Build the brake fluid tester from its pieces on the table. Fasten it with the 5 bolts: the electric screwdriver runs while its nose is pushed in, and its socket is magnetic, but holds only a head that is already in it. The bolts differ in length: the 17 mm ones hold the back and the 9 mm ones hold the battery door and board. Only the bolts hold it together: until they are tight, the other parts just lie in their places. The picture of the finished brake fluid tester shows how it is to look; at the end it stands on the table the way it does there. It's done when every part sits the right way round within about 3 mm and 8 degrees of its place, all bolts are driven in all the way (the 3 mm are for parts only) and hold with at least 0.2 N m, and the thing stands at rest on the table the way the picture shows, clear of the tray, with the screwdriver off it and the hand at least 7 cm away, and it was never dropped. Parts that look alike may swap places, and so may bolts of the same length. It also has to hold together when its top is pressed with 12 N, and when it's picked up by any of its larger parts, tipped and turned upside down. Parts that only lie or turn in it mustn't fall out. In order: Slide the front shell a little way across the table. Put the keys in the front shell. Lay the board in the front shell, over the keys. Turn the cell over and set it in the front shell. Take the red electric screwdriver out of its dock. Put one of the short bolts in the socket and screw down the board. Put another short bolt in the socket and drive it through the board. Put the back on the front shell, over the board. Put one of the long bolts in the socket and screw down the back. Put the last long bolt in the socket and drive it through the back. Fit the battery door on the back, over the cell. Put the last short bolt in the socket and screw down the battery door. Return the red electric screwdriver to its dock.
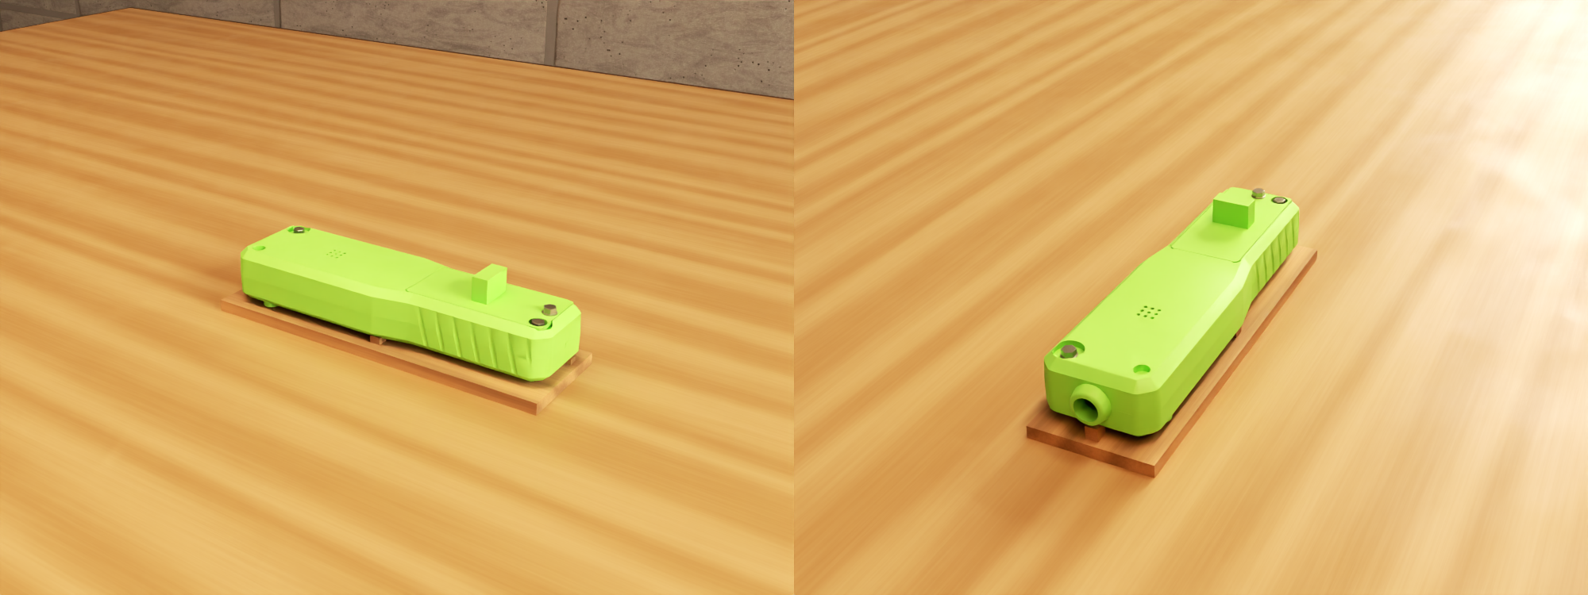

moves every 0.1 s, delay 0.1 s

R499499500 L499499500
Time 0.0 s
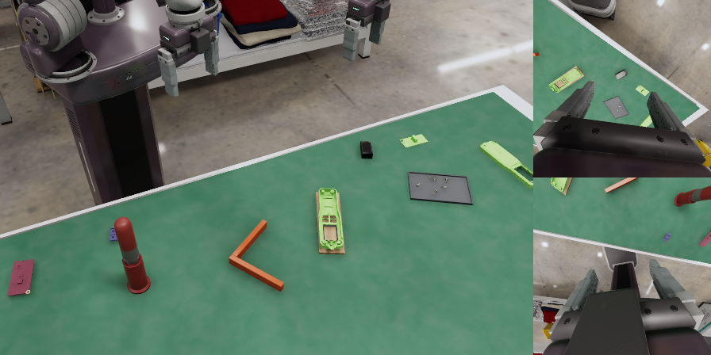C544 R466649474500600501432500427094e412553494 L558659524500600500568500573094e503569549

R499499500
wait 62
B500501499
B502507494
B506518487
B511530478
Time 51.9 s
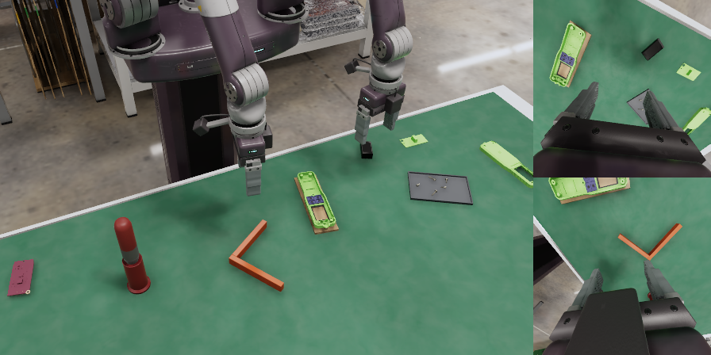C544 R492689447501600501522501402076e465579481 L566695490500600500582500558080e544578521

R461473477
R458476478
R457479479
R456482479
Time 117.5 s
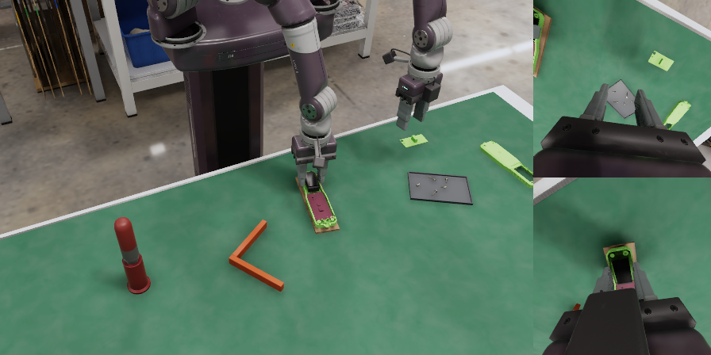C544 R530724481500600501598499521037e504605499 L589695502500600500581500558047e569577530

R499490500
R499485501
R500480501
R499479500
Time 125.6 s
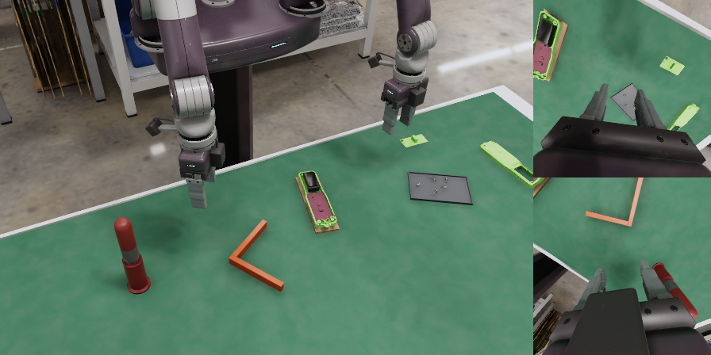C544 R470687435501600501477501403062e456579481 L580695497500600500581500558047e560577526

R467486493500527501500
R468487493500526501500
R468488491500523500500
R470489485500519500500
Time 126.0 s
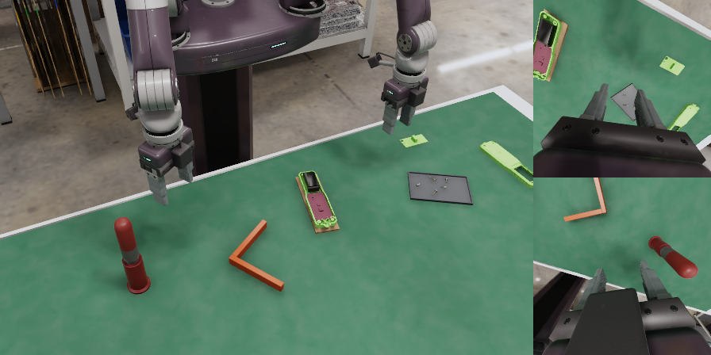C544 R456682431501600501441501419062e449577481 L580695497500600500581500558047e560577526

R472491479500514501500
R475496471500509501500
R478499465500505501500
R482500466
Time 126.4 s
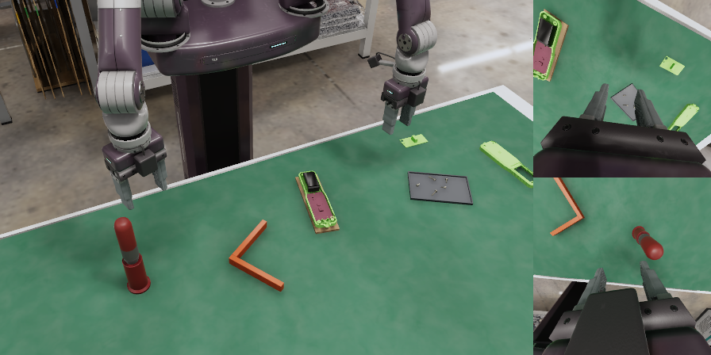C544 R444678422501600501425502434062e443579477 L580695497500600500581500558047e560577526

R485500472
R489500480
R494499488
R498499495
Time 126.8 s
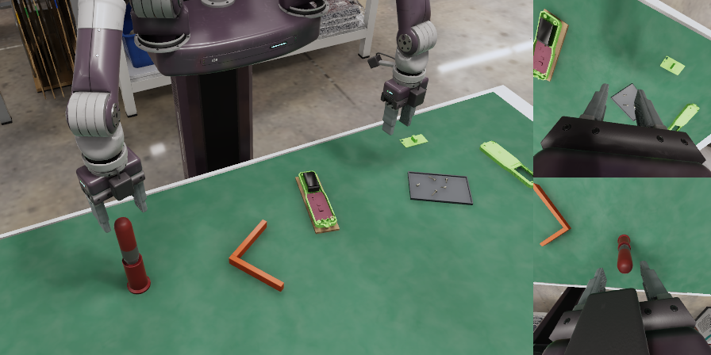C544 R438679410501600502424502435062e439586469 L580695497500600500581500558047e560577526

R499499499
R500499500499500500500
hold
hold
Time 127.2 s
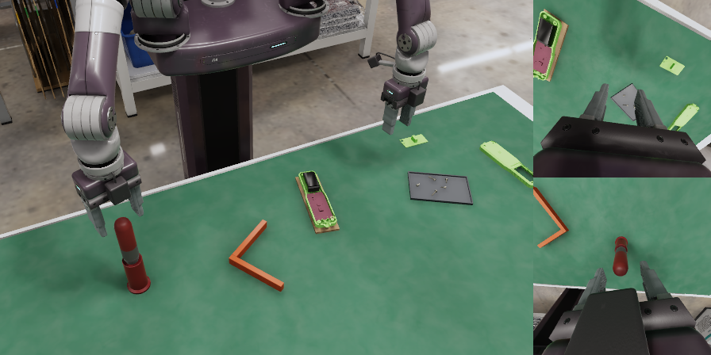C544 R437679408501600501424501435062e439587468 L580695497500600500581500558047e560577526

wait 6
R500499502
R500501502
R499504503
R498510504
R498516505
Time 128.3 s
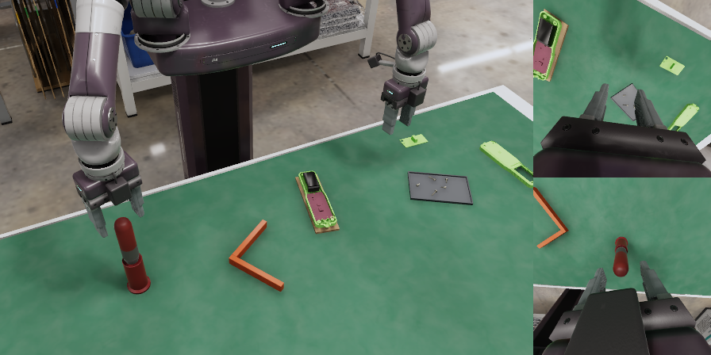C544 R437680409501600501424501435062e439587468 L580695497500600500581500558047e560577526

R499523504
R500528503
R500528503
R499526503
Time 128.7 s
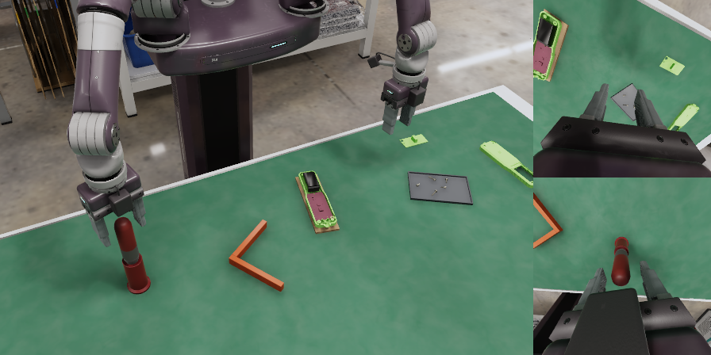C544 R436689410501600501424501435062e439592466 L580695497500600500581500558047e560577526

R499521502
R500516501
R500509501
R500505501
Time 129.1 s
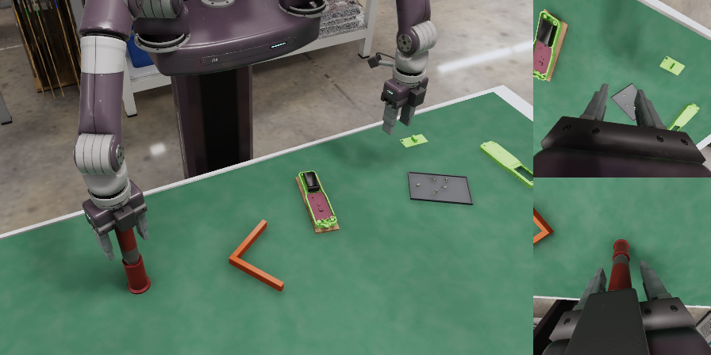C544 R436699410501600501424501435062e438597464 L580695497500600500581500558047e560577526

hold
hold
R500499501500500500460
R500499501500500500460
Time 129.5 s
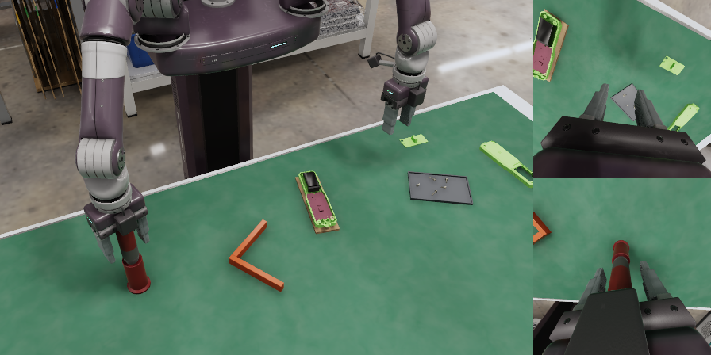C544 R436701410501600501424501435062e438598463 L580695497500600500581500558047e560577526

R500499501499500500460
R499499499499500500490
R499498499499500500490
R499498499500500500490
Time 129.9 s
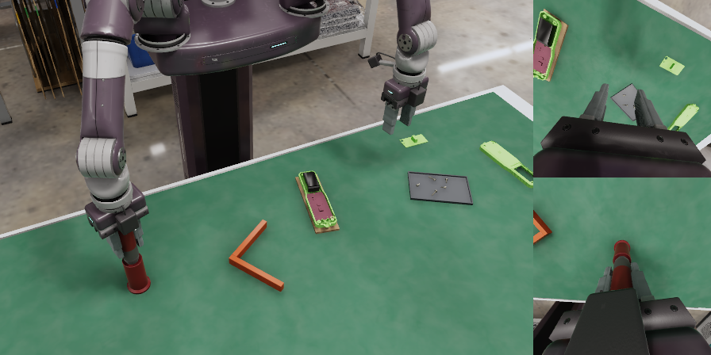C544 R436701411501600501424501435032e438598463 L580695497500600500581500558047e560577526

hold
R499499500499500501500
hold
hold
